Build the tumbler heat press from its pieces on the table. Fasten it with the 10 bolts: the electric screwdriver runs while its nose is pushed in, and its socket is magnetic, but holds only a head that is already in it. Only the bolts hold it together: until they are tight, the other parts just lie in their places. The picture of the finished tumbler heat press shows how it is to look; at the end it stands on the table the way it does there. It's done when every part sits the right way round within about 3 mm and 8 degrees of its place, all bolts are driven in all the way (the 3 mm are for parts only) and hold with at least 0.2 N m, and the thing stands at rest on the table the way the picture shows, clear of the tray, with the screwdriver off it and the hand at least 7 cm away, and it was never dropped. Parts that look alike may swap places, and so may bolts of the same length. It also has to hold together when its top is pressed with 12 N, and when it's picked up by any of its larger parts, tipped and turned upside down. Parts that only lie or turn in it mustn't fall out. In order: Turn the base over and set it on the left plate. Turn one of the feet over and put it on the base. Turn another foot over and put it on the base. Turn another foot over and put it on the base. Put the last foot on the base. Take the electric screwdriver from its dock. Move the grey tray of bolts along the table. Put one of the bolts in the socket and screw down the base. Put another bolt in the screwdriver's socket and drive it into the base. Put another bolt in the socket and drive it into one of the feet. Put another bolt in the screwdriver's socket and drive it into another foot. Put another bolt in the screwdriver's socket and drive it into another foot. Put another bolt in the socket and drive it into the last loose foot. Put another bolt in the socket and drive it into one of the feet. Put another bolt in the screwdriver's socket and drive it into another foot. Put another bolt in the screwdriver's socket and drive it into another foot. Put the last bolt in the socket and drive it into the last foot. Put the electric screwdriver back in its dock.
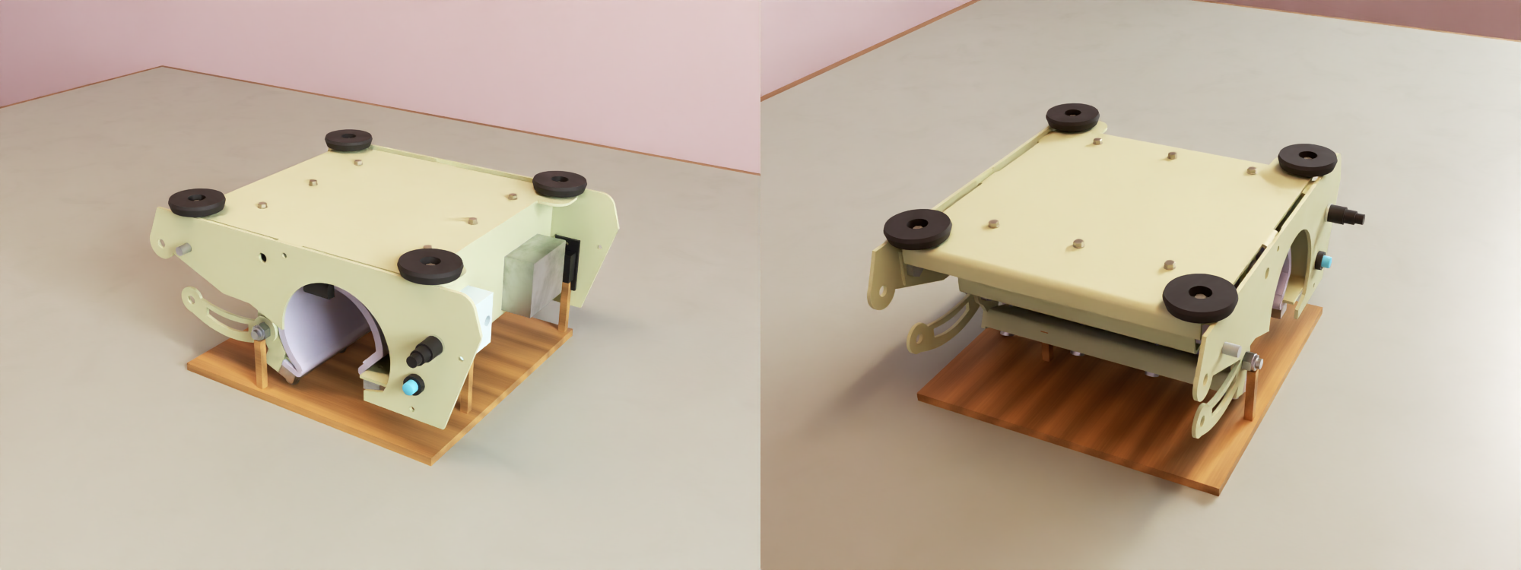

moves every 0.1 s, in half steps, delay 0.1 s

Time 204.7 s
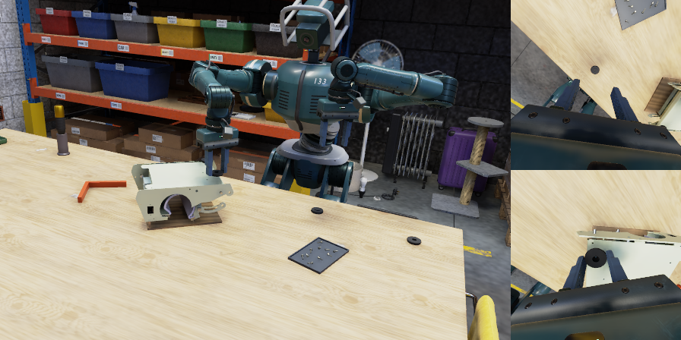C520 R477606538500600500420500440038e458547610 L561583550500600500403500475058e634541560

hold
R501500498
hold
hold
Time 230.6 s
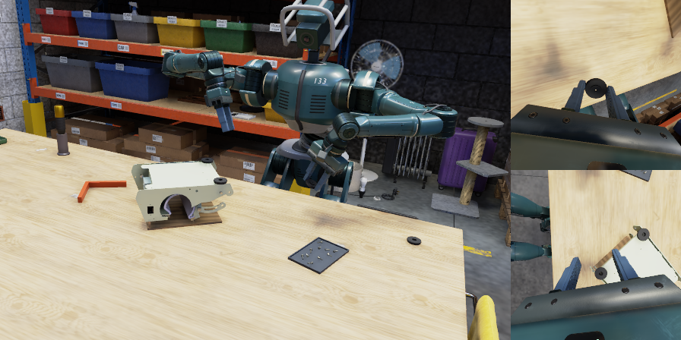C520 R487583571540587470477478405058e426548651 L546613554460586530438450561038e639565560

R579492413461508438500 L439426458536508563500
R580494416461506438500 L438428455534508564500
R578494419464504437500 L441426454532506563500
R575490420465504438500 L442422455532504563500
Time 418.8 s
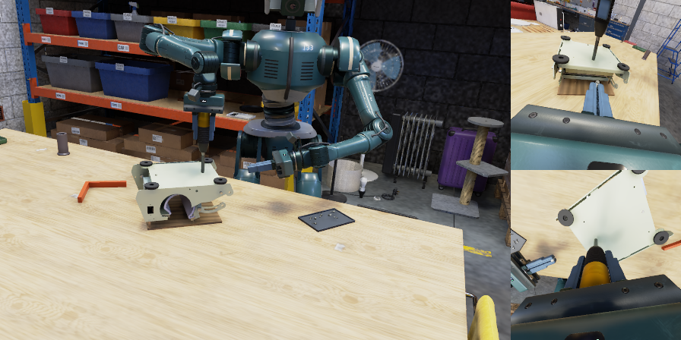C520 R466585552499600500400499499034e418521609 L500608559403522491491499600002e609588612

hold
R500506500
R498500499
R500488500
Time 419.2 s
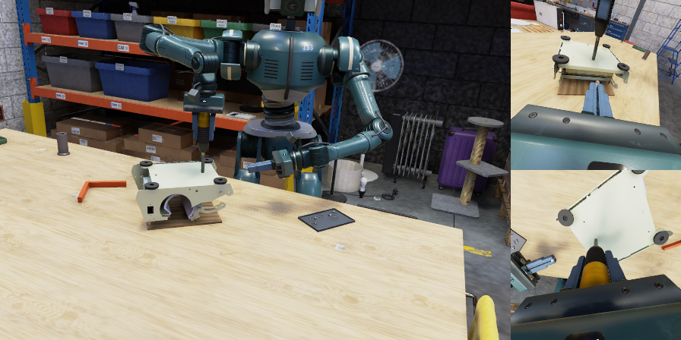C520 R466584552499600500400499499034e418521609 L500608559403522491491499600002e609588612

R504474500
R520462504
R542458511
R564468517
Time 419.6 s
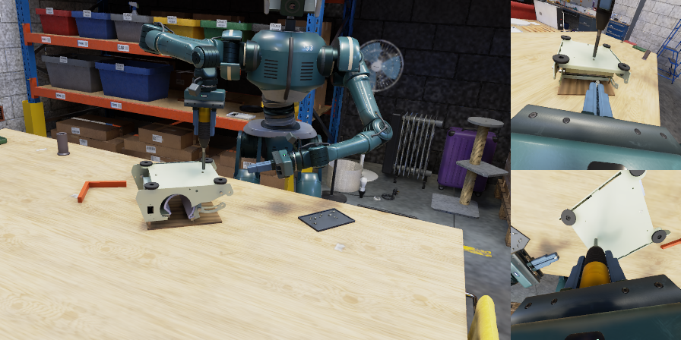C520 R467580553500600500400500500034e418519609 L499608558403522491491499600002e609588612

R583478520
R594486524
R599490527e551480464
R589496525
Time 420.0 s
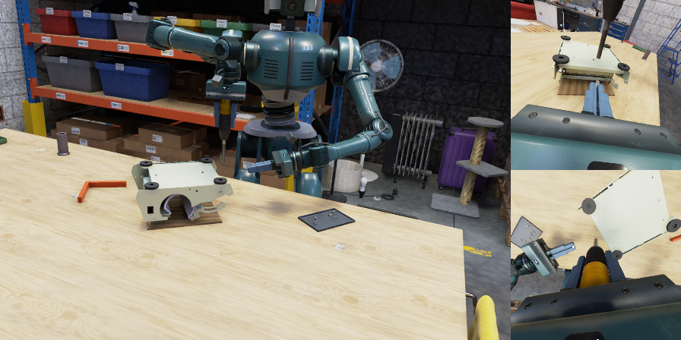C520 R486575557499600500400499500034e428515602 L499608558403522491491499600002e609588612

R569500519
R545502513
R523504508
R510502503
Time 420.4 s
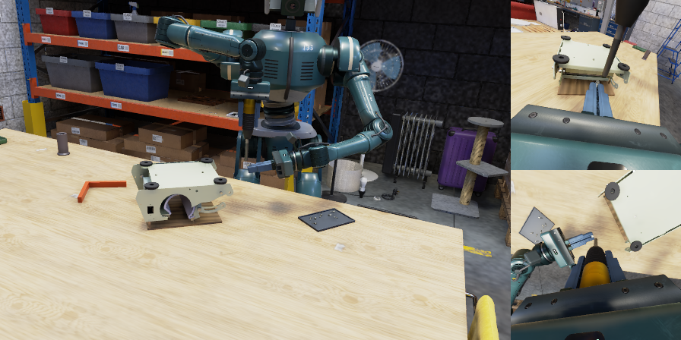C520 R499575561499600500400499499034e434514598 L500608558403522491491499600002e609588612

hold
hold
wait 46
R500500500
R498502495
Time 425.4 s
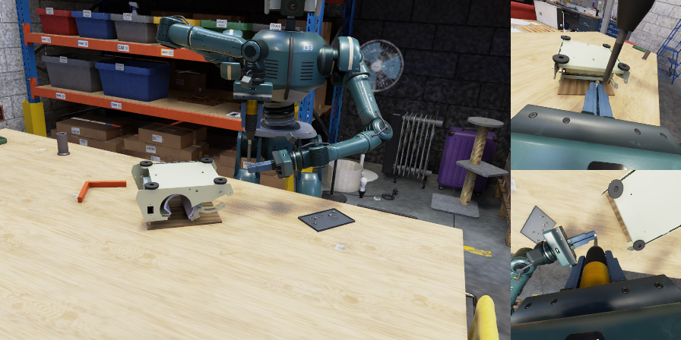C520 R500575561500600500400500499034e435514598 L500608558403522491491499600002e609588612

R499506490
R500508488
R501510489
R501510494
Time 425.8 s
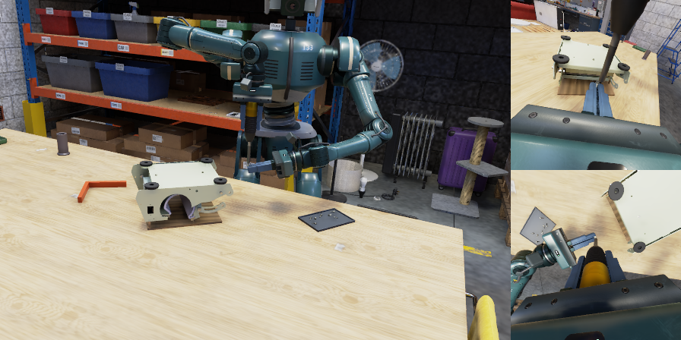C520 R500577559499600500400499500034e435515597 L499608558403522491491499600002e609588612

R499512497 L500498500499500502500
R498516499 L497494501498500508500
R498518499 L497492501499500515500
R499516502 L496492503498500524500
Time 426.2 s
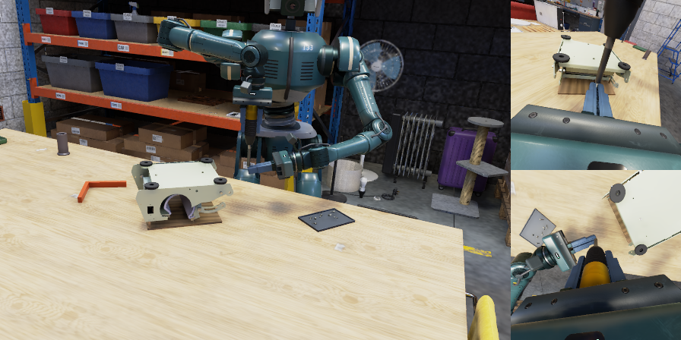C520 R500579559500600500400500499034e436516597 L500609558403521491491499600002e609589613

R499512502 L496490503496500528500
L495490502497500523500
L496490500498500517500
R497504501
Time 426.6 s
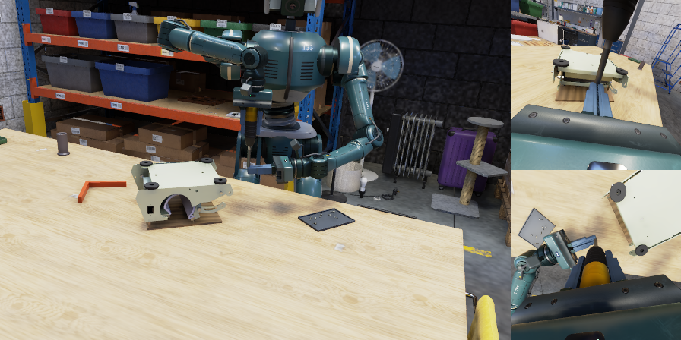C520 R500580559499600500400499499034e436516596 L499609558401505490490500600002e603596620

R500500500
R499496502
R499496502
L502496501501500503500
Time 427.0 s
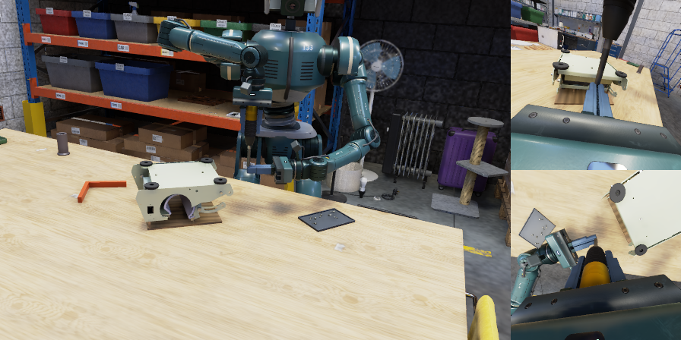C520 R500579559499600500400499499034e436516596 L499608558400502490490500600002e602596620

L502498501
R500504500
hold
hold
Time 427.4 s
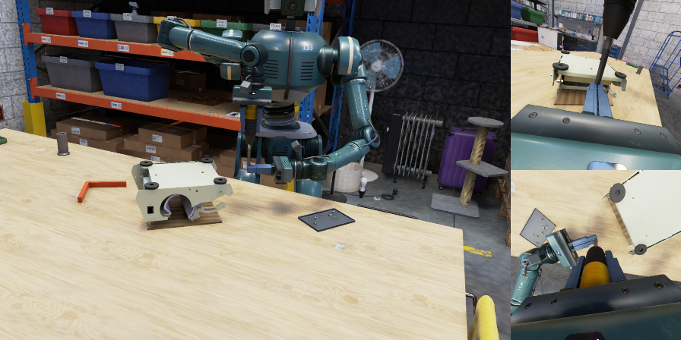C520 R500578559500600500400500499034e435516597 L499608558400502490490499600001e602597620

hold
hold
hold
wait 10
L499498502499502502514
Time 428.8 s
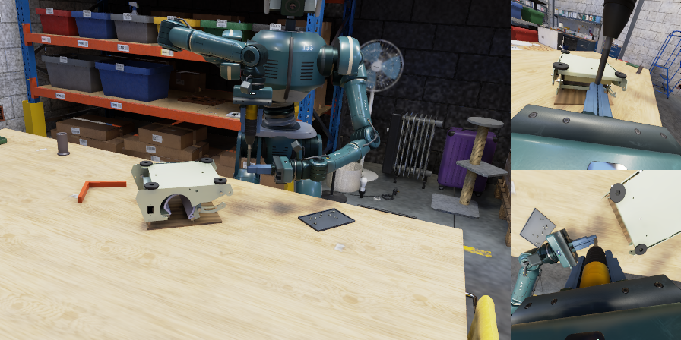C520 R500579559500600500400500499034e436516597 L499608558400502490490499600001e602597620

L499498502499502502508
L500498500500500500500
hold
hold
